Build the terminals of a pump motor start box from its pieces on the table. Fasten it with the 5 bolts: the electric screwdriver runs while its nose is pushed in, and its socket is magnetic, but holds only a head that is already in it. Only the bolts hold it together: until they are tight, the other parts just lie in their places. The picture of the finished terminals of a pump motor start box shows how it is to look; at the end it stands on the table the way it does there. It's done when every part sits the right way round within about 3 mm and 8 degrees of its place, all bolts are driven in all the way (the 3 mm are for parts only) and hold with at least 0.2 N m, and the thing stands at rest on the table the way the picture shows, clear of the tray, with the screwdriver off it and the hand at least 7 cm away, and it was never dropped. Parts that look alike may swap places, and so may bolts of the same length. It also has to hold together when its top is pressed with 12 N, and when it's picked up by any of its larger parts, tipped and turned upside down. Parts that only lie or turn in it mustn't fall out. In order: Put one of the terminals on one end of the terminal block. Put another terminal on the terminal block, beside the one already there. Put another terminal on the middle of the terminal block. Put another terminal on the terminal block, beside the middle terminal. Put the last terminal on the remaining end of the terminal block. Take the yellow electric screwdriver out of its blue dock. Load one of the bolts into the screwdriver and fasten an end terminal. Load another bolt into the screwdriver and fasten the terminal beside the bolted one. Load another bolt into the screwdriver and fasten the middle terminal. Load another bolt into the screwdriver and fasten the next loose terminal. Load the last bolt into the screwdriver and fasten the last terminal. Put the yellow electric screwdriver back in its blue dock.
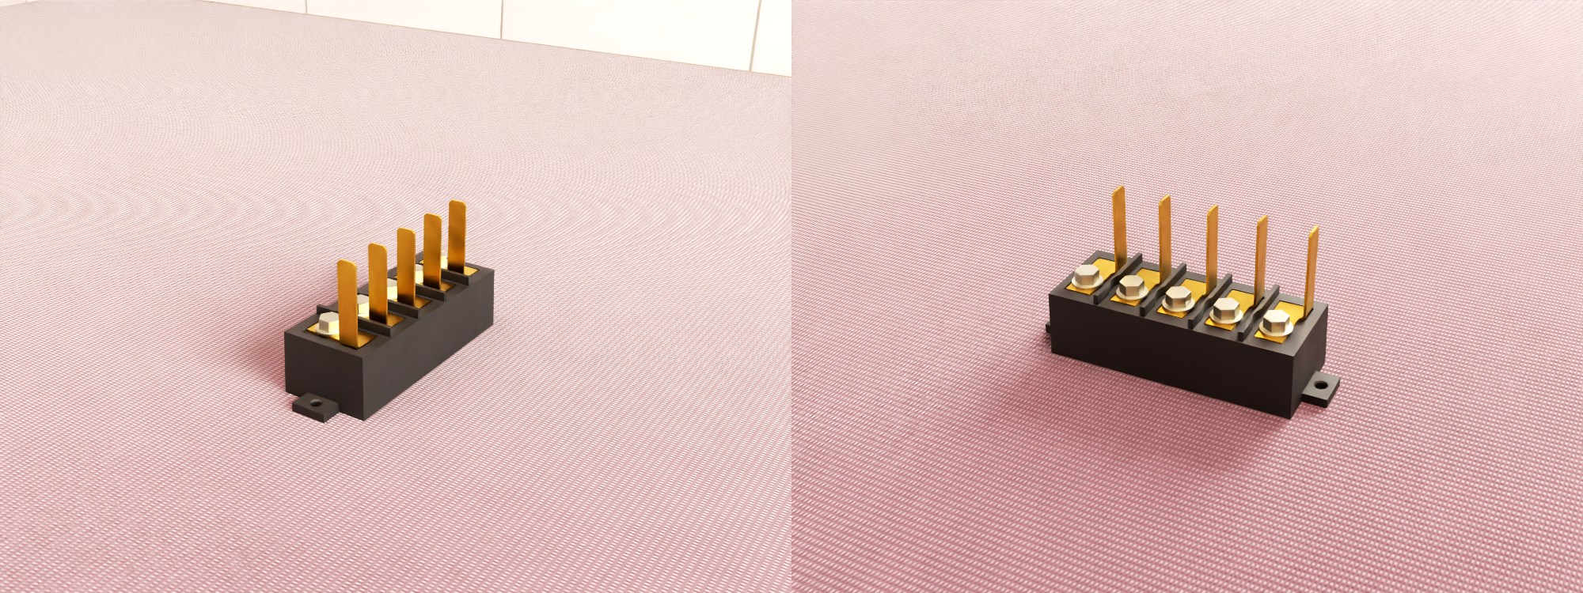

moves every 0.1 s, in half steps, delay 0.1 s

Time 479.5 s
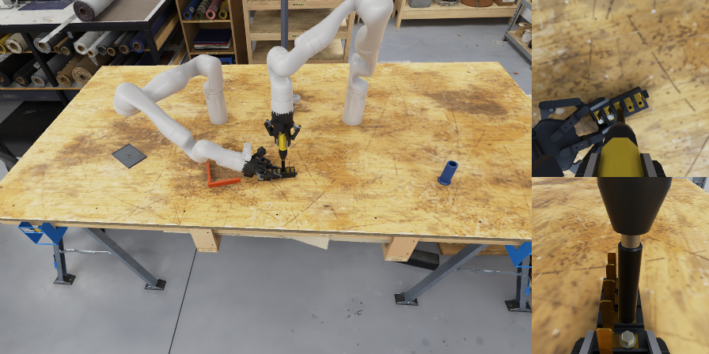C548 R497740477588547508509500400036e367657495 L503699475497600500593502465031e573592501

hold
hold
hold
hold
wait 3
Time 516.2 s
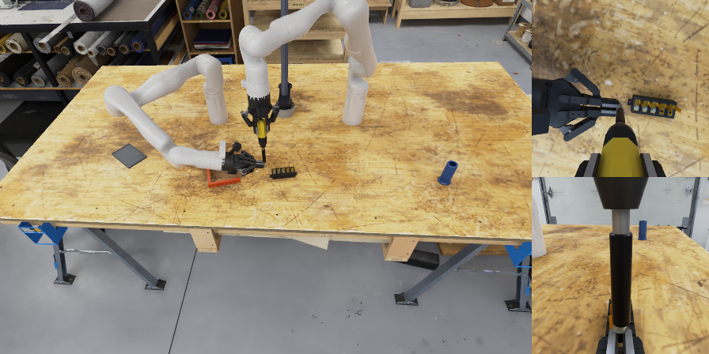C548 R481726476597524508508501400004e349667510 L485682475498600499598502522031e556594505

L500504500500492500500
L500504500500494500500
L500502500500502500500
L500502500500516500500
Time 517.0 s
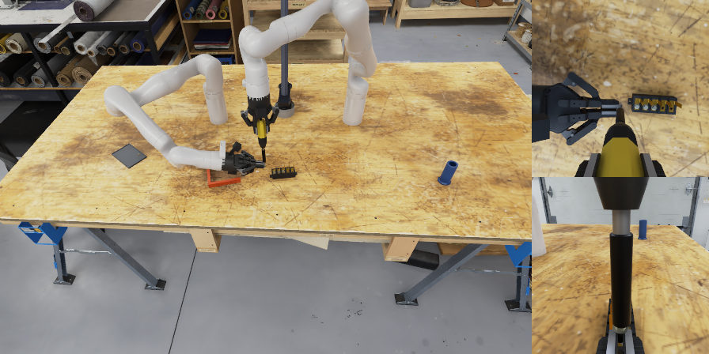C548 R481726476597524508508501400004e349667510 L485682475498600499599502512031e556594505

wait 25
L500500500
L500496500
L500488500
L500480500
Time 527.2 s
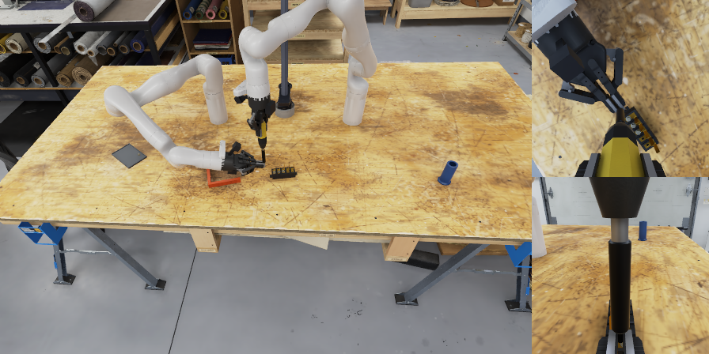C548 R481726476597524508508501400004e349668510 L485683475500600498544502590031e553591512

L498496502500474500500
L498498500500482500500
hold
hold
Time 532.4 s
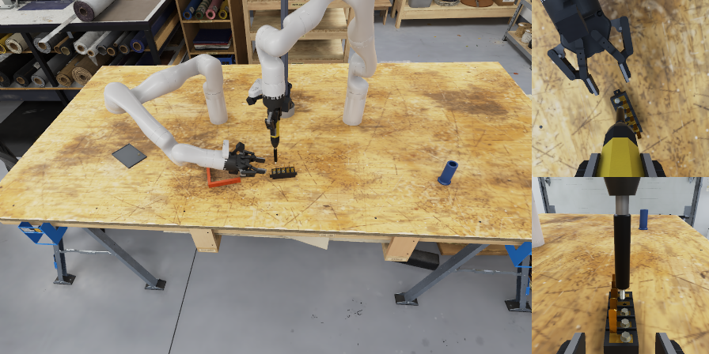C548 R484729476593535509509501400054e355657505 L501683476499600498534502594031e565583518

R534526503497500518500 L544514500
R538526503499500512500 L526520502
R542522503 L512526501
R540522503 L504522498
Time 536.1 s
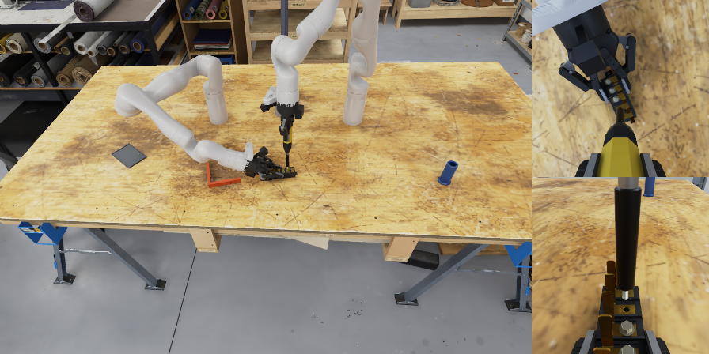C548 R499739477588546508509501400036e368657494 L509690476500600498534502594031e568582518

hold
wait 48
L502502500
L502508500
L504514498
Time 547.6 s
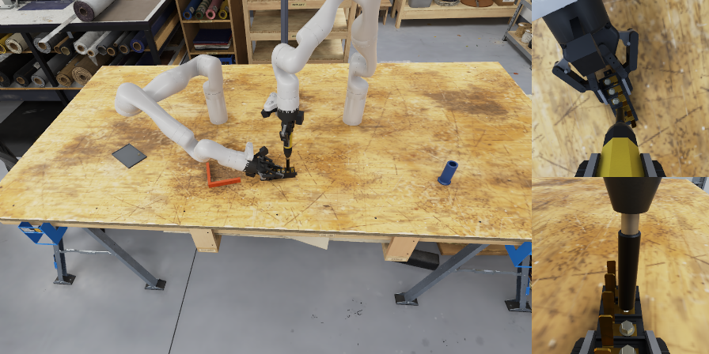C548 R499739477588547508509500400036e368657494 L509696476500600498534502594031e567583515

L500506500
L502510502
L502512502
L502512502
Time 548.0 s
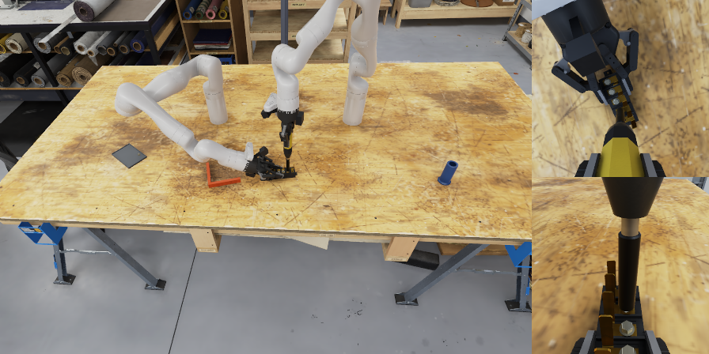C548 R499739477588547508509500400036e368657494 L509697476499600498534502594031e567583516

hold
L500512500
hold
hold
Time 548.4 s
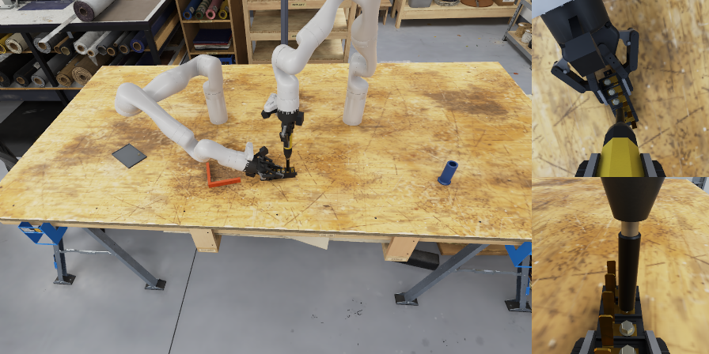C548 R499739477588547508509500400036e368657494 L509697476500600498534502594031e566584515

L502510502
L502512502
hold
hold
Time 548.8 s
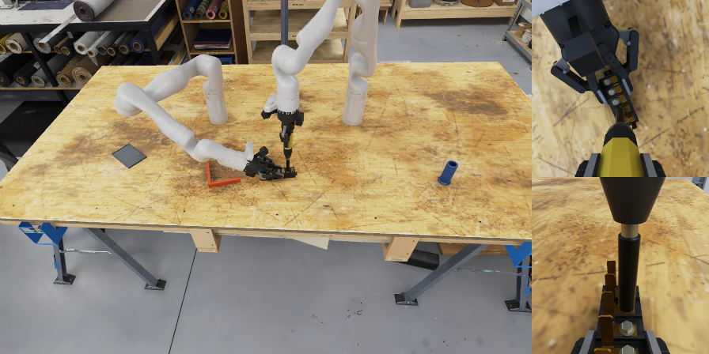C548 R499739477588547508509500400036e368657494 L509698476500600498534502594031e567583515

hold
hold
L502512502
hold
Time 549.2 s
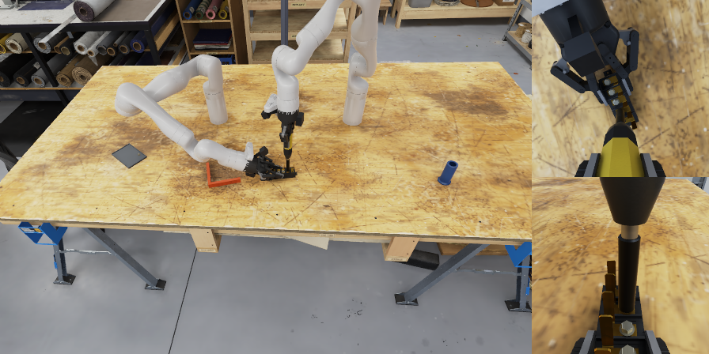C548 R499739477588547508509500400036e368657494 L509698476499600498534502594031e567584515

hold
hold
L500512500
hold
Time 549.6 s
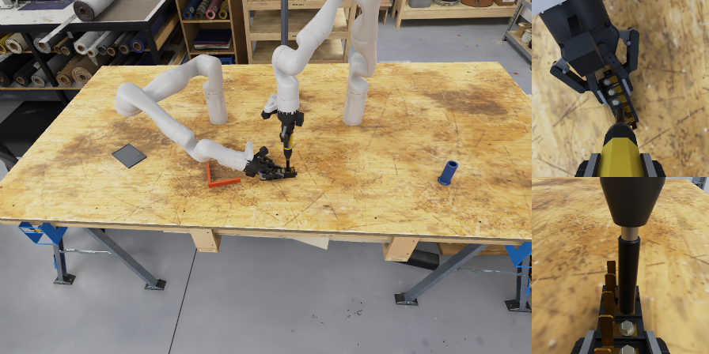C548 R499739477588547508509500400036e368657494 L509698476499600498534502594031e567584515

hold
L502512502
hold
hold
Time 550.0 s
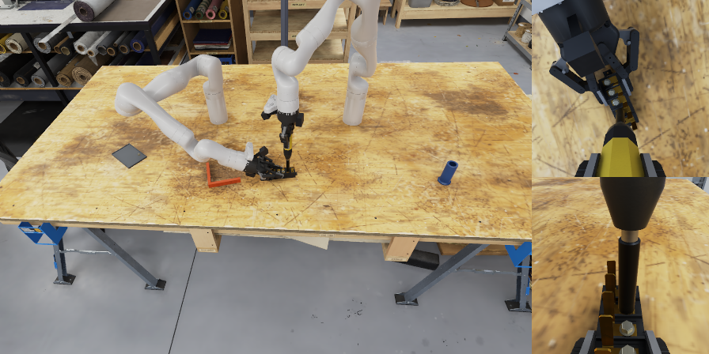C548 R499739477588547508509500400036e368657494 L509698476500600498534502594031e566584515

hold
L502512502
hold
hold
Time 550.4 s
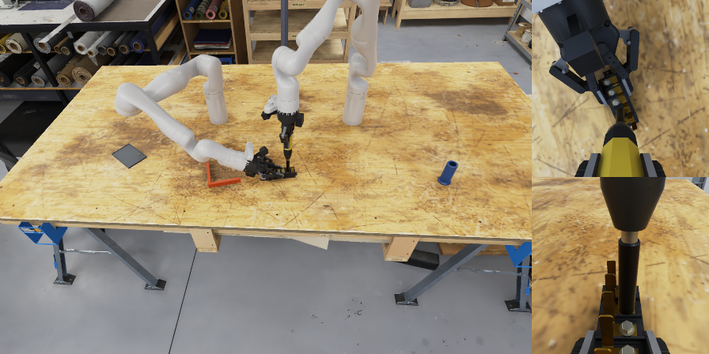C548 R499739477588547508509500400036e368657494 L509699476499600498534502594031e566584515

hold
hold
hold
hold
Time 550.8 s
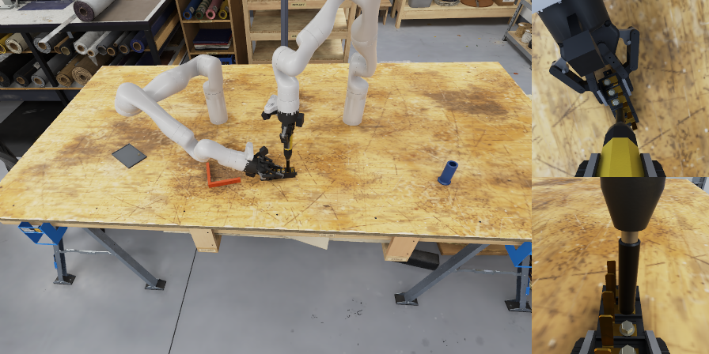C548 R499739477588547508509500400036e368657494 L509699476499600498534502594031e567584515

hold
Le503506488
hold
hold
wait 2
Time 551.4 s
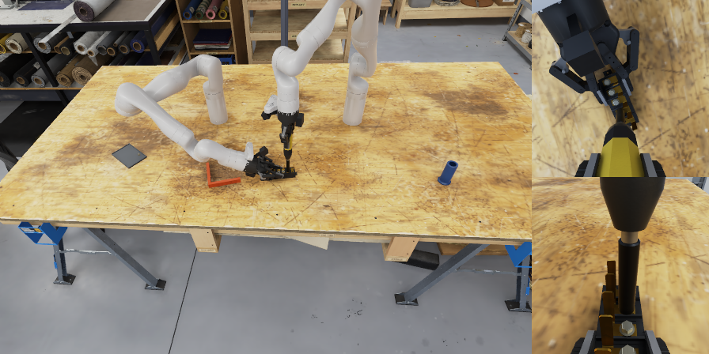C548 R499739477588547508509500400036e368657494 L509699476499600498534502594031e567584514

hold
hold
hold
hold
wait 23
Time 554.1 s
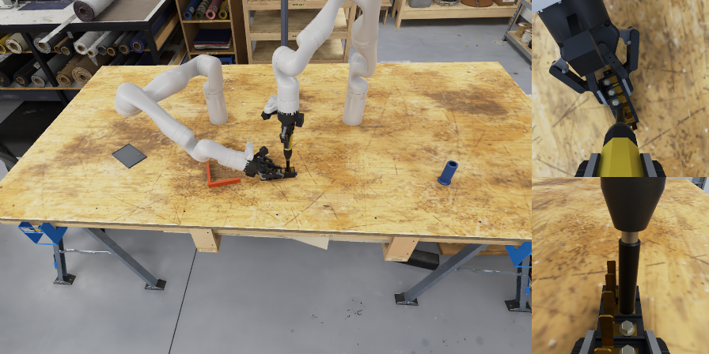C548 R499739477588547508509500400036e368657494 L509699476499600498534502594031e567584514

hold
hold
hold
hold
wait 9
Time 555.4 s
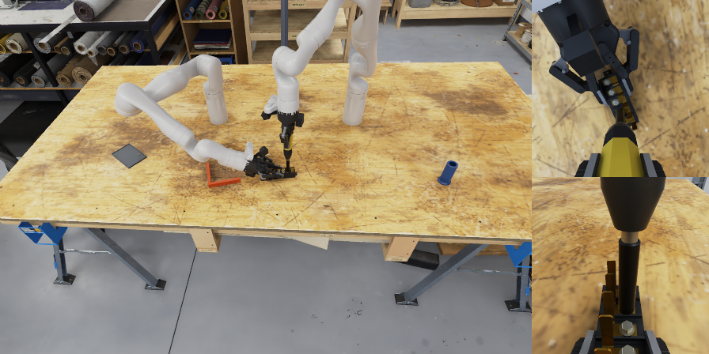C548 R499739477588547508509500400036e368657494 L509699476499600498534502594031e567584514

L500510500
L500506500
L498502500
L498498500500500498500
L498496500
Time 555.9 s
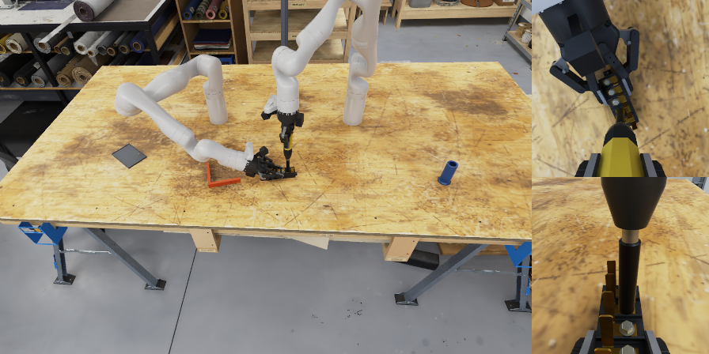C548 R499739477588547508509500400036e368657494 L509698476500600498534502594031e567584514

L498494500
L500490500
L498486500
L498482500500500498500
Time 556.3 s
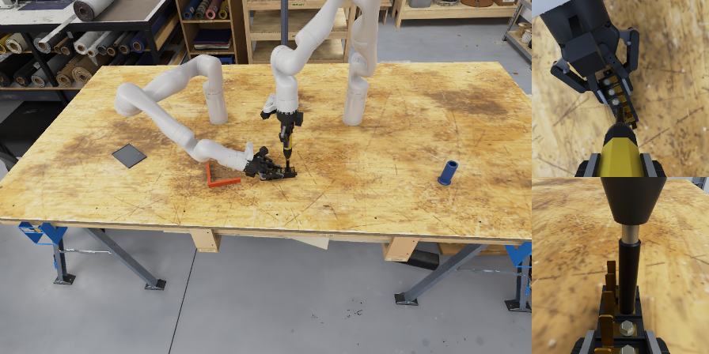C548 R499739477588547508509500400036e368657494 L509697476501600498534502594031e567584514

L498488500
L498494498
hold
L500498500
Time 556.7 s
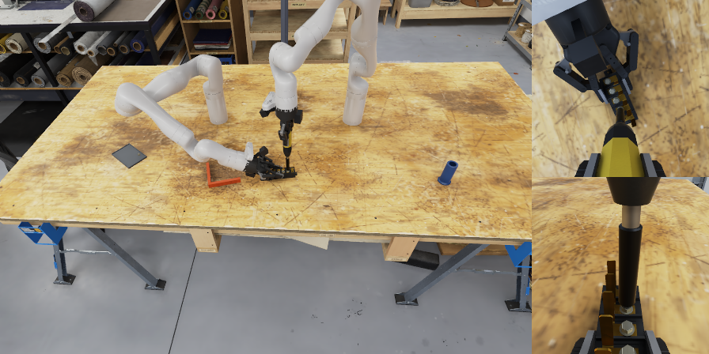C548 R499739477588547508509500400036e368657494 L508695476501600498534502594031e566584514

hold
hold
hold
hold
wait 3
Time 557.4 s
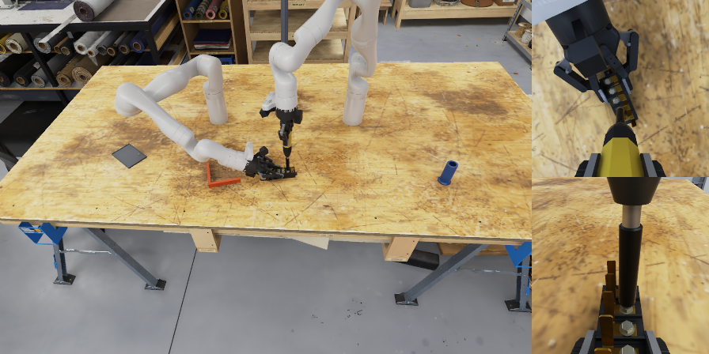C548 R499739477588547508509500400036e368657494 L508695476501600498534501594031e566584515

hold
hold
hold
hold
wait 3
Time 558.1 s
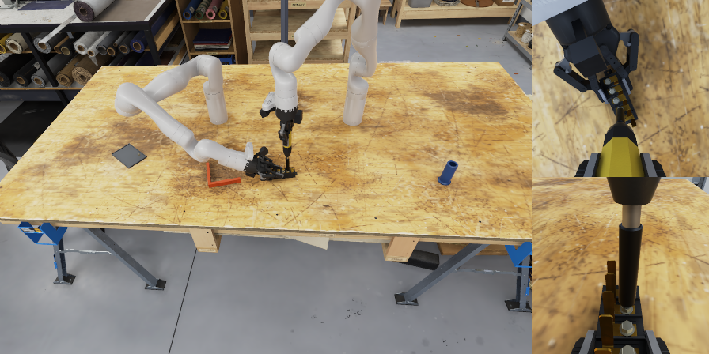C548 R499739477588547508509500400036e368657494 L508695476501600498534501594031e566584515

hold
hold
hold
hold
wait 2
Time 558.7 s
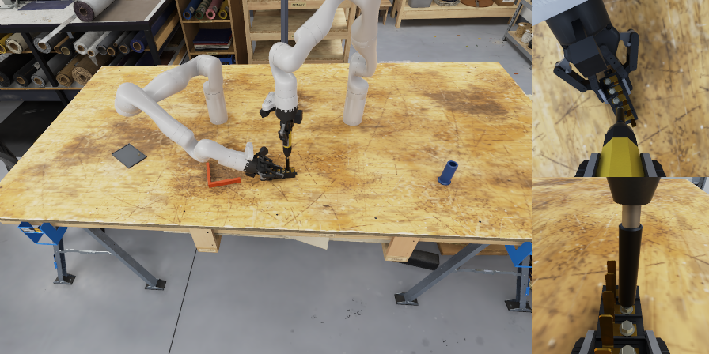C548 R499739477588547508509500400036e368657494 L508695476501600498534501594031e566584515

hold
hold
hold
hold
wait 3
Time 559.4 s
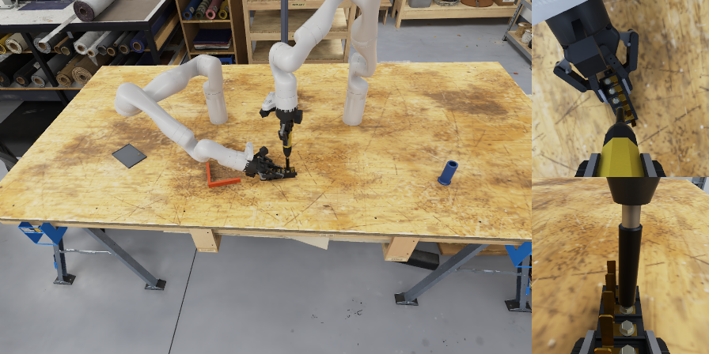C548 R499739477588547508509500400036e368657494 L508695476501600498534501594031e566584515

hold
hold
hold
hold
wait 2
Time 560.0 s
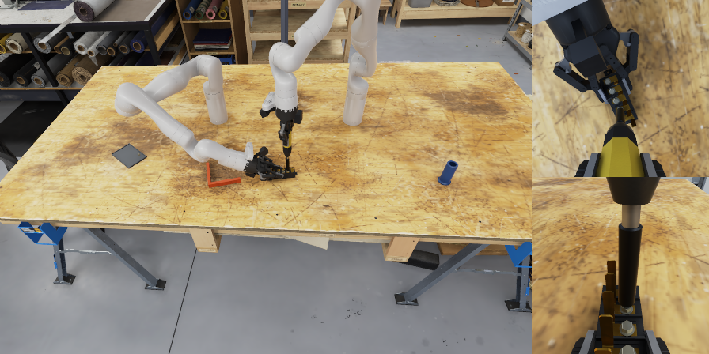C548 R499739477588547508509500400036e368657494 L508695476501600498534501594031e566584515

hold
hold
hold
hold
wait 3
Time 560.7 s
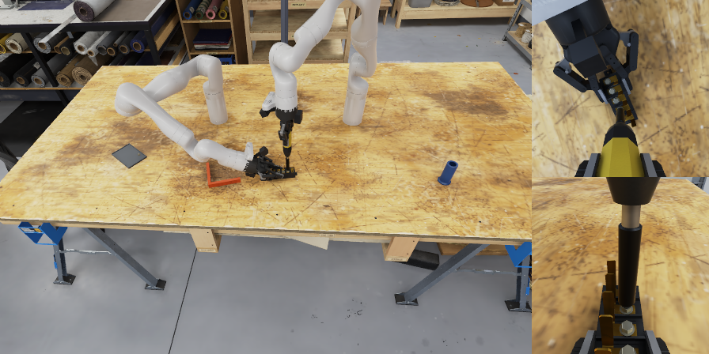C548 R499739477588547508509500400036e368657494 L508695476501600498534501594031e566584515

hold
hold
hold
hold
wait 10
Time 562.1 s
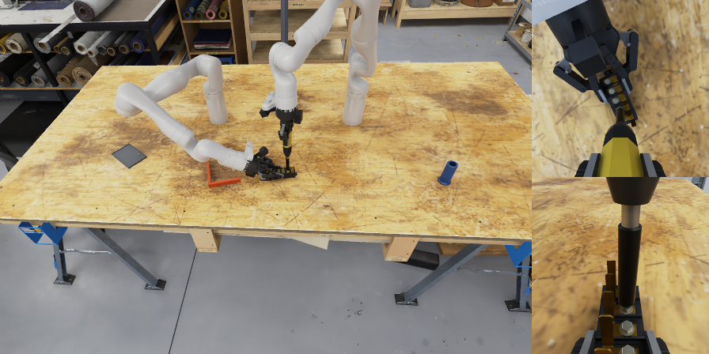C548 R499739477588547508509500400036e368657494 L508695476501600498534501594031e566584515

hold
hold
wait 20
L500496500
L500488502
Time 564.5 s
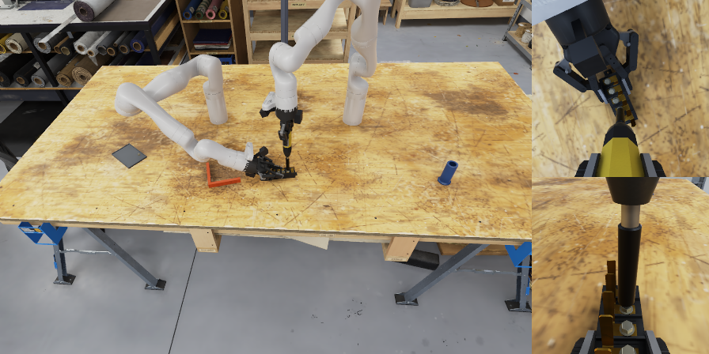C548 R499739477588547508509500400036e368657494 L508695476501600498534501594031e566584515

R500508504502500502505 L500478502
L500466500
L500462498
L500468498
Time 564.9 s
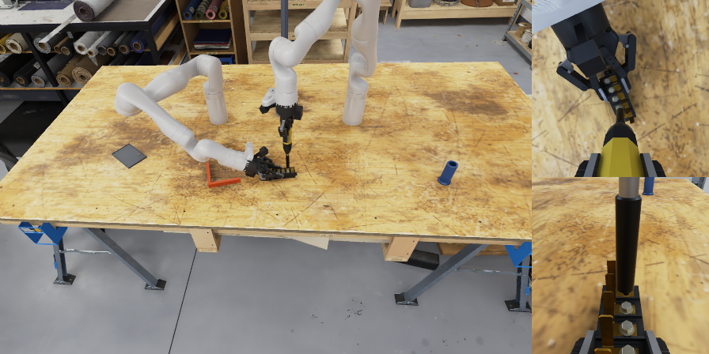C548 R499739477588547507509500400036e368657494 L508689476501600498534502594031e568583516

R500506504502500502518 L498480500
hold
hold
hold
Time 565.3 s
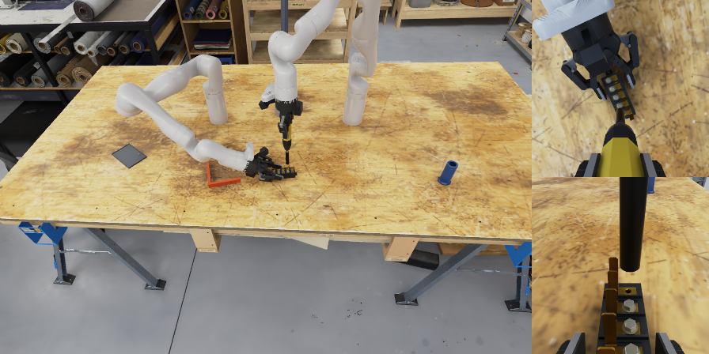C548 R499740477588548508509501400054e369657494 L508687476501600498534502594031e568582517

hold
hold
R498496498
R492494499
R484488497
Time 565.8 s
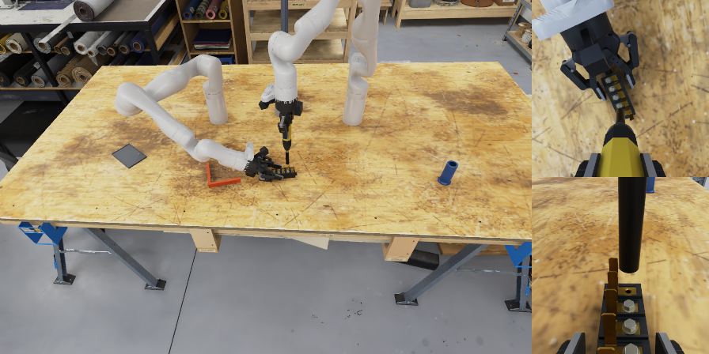C548 R499739477587548508509501400054e368656494 L508687476501600498534501594031e568582517

R470480498
R457472495
R446466496
R440464501502500502500
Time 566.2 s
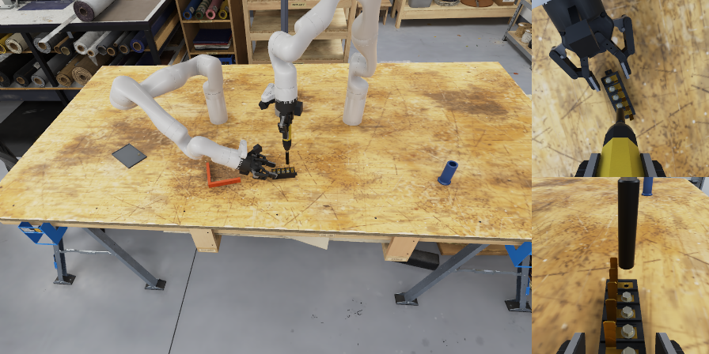C548 R490734477587548508508501400054e363650500 L508687476501600498534501594031e568582517

R432464506506502505500
R425466512509506511460
R413472521513510517460e491402557
R406476528516512519460
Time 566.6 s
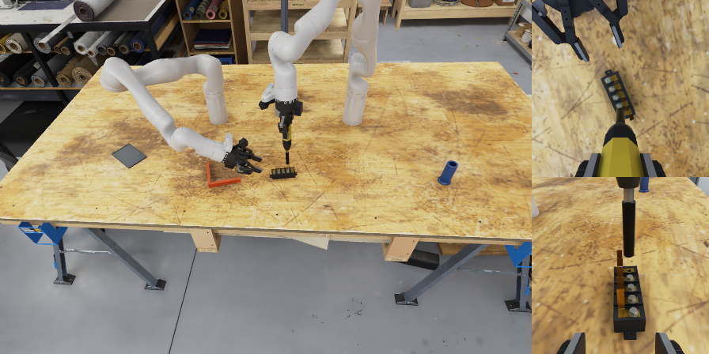C548 R472726480583555507502509400024e358634510 L508687476501600498534501594031e568582517

R400480532518512521474
R398482533518512523500
R398486532518514523500
R396492531516516523500
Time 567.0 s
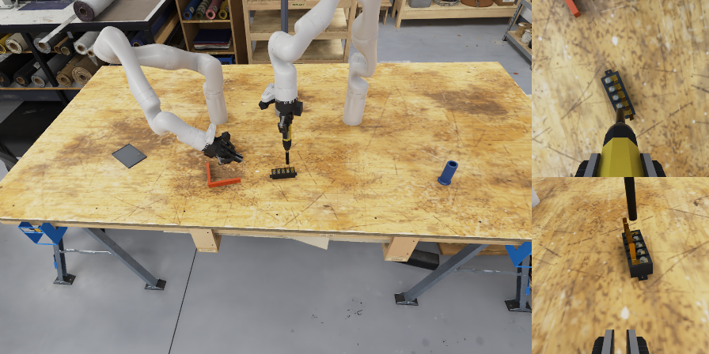C548 R454723486575565506491519402009e359615525 L508687476501600498534501594031e568582517

R396494533516516523500
R398494534516516525500
R398494532516516525500
R396496531514518523500e538442545
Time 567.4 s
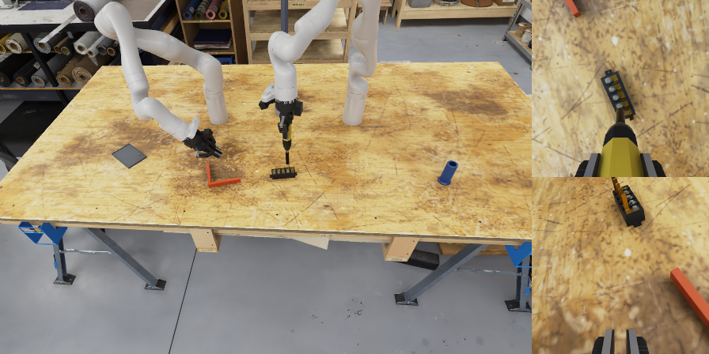C548 R432721493564576505476527407009e364600537 L508687476501600498534501594031e568582517

R394496529514520523500
R396496531514520523500
R396498529512520525500
R396502531510520525500
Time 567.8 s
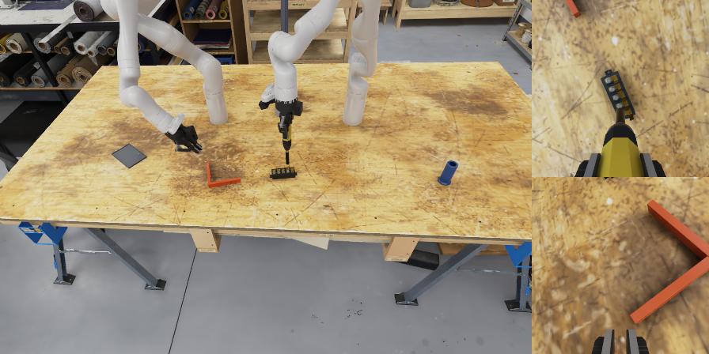C548 R411721499552585504457530415009e371591546 L508687476501600498534501594031e568582517

R398504530510520523500
R396506531510520523500
R396506531510520523500
R396506531508522523500
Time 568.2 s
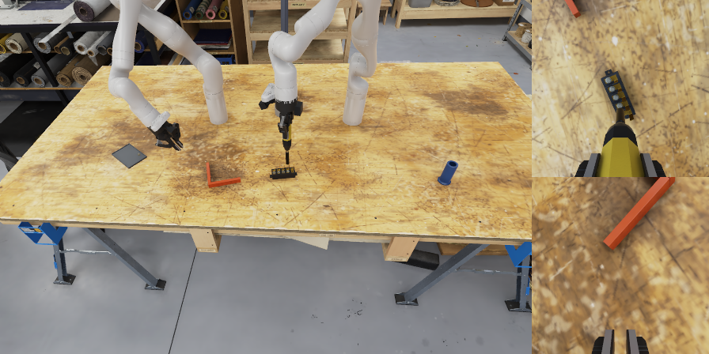C548 R389721506538592503441527424009e375587551 L508687476501600498534501594031e568582517

R398506531506524524500
R398506531506522524500
R396508529504522524500
R396514531504522522500
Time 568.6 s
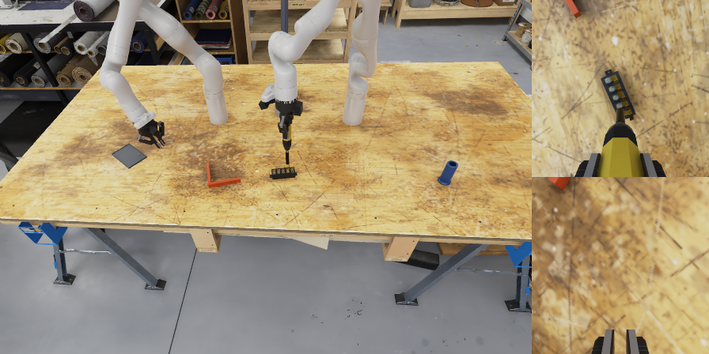C548 R365723513521598501423517438009e376585554 L508687476501600498534501594031e568582517

R396518533502524522500
R400520532502524522500
R406520530502522522500
R422516525501518518500
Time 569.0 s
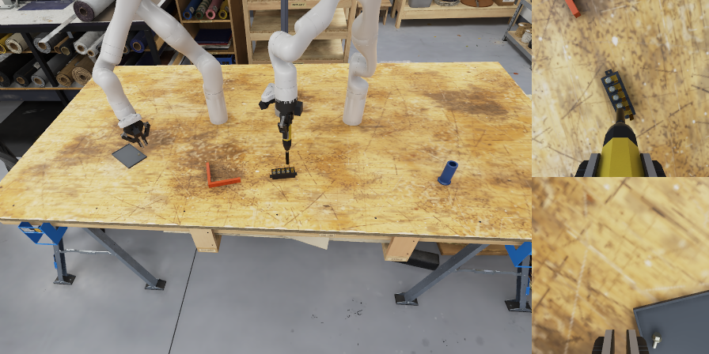C548 R347727519509600500414508450009e374586554 L508687476501600498534502594031e568582517

R443512519499512514500
R467506511499506510500
R488504505
hold
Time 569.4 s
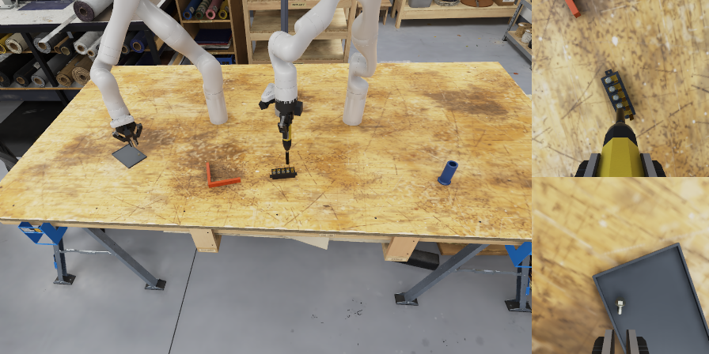C548 R339729521502600500410502456009e373586554 L508687476501600498534501594031e568582517

hold
hold
R500498500500502500500
hold
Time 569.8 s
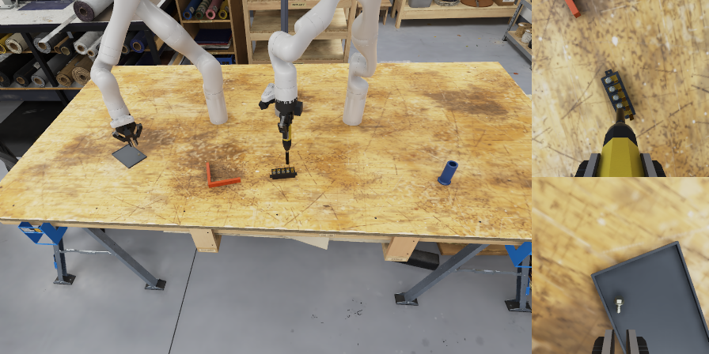C548 R339728521502600500410502456009e373586554 L508687476501600498534501594031e568582517

R500500498500500500500
hold
R500500500
hold
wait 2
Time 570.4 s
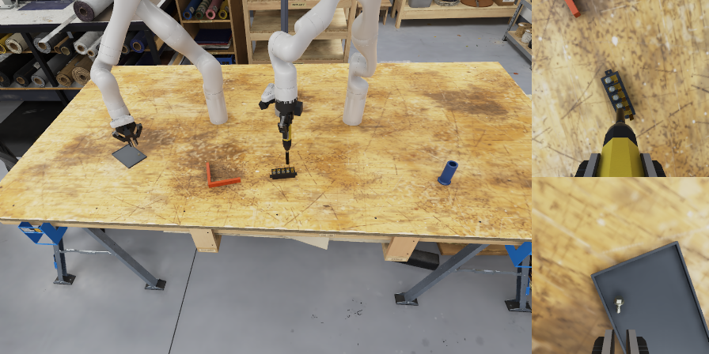C548 R339728521502600500410502456009e373586554 L508687476501600498534501594031e568582517

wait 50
R500504500500502500500
R502514500500506500500
R504526502500508500500
R504536502500508500500
R502534502500508500500
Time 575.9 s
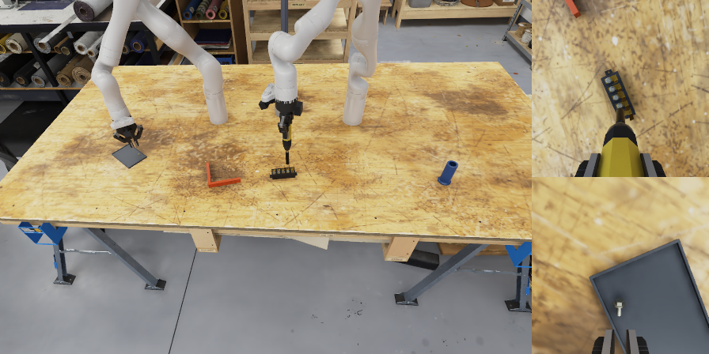C548 R339732522502600500408502460009e371588552 L508687476501600498534501594031e568582517

R502528500
R502518498
R502514496
R500510496
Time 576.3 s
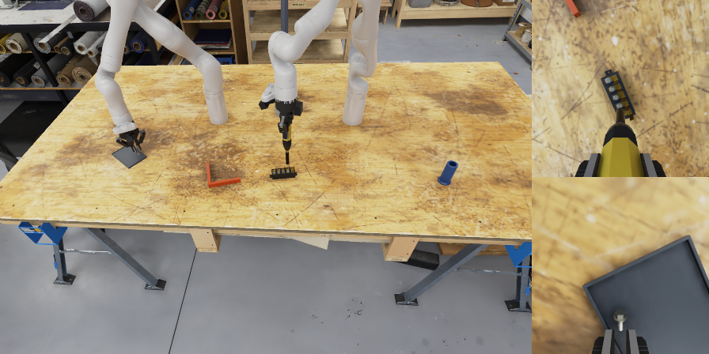C548 R340737521502600500407502462009e369591549 L508687476501600498534501594031e568582517

R500506494
R497502492
R495500488
R493500489
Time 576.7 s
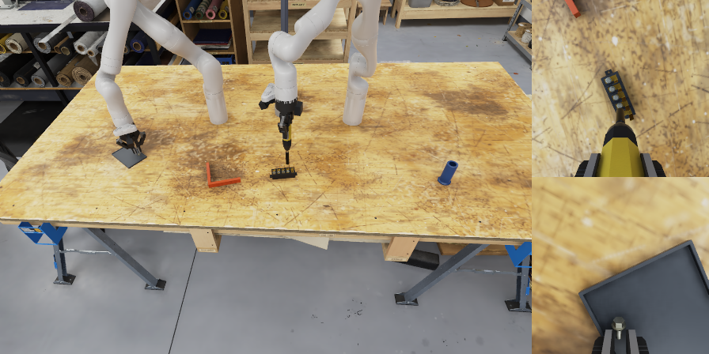C548 R339739520502600500407502462009e368592548 L508687476501600498534501594031e568582517

R491500485
R491500487
R491500489
R493500491
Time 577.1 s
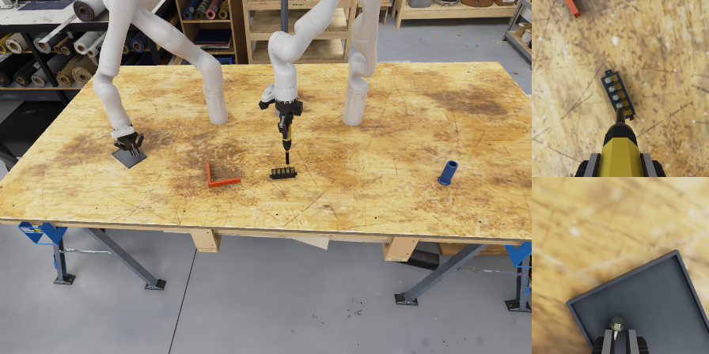C548 R338738517502600500407502462009e368593547 L508687476501600498534501594031e568582517

R496498494
R498496500
R497494506
R497494506
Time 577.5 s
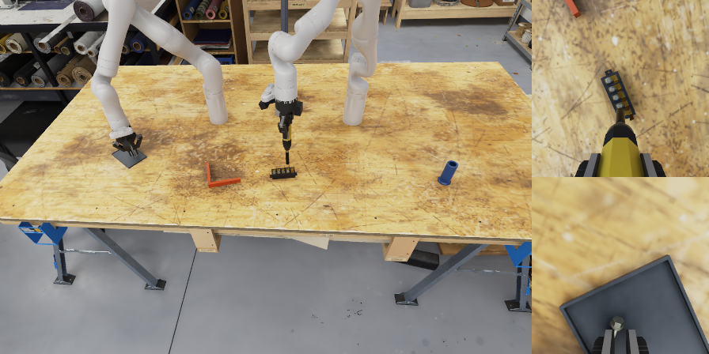C548 R337738516502600500407502462009e368593547 L508687476501600498534501594031e568582517

hold
hold
hold
hold
Re493502511
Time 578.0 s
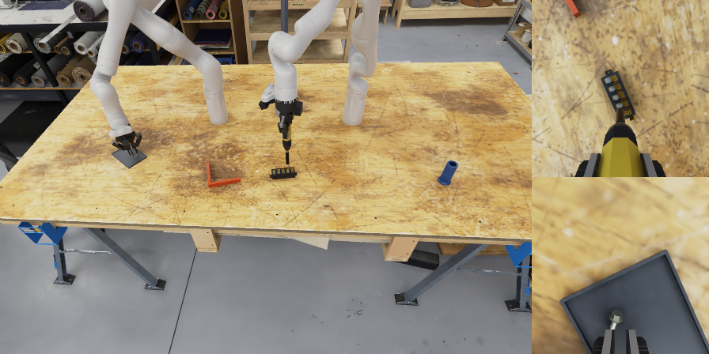C548 R336737517502600500407502462009e368592547 L508687476501600498534501594031e568582517

hold
hold
hold
hold
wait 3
